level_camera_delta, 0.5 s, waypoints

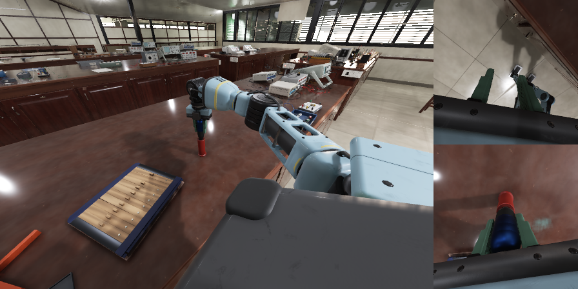R -82 382 629, 0 100 0, 96 0 -27, 35. L -401 380 -341, 0 100 -1, 27 1 96, 40. Base. Head -54 37. Camera 542, 0 60 80, 100 0 0

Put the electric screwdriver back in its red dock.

R500505500500500500490 L500500500 B500500500 E501500
